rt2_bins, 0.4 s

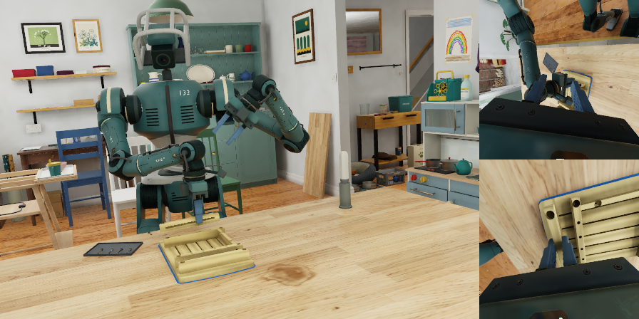R 479 69 70, 0 -1 -100, 97 23 0, 13. L 374 172 304, 0 -70 -71, 0 71 -70, 48. Base. Camera 1741 74 447, -98 11 -16, 12 99 -8

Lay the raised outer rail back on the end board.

0 128 128 126 128 128 128 255 128 128 128 128 128 128 145 128 128 128
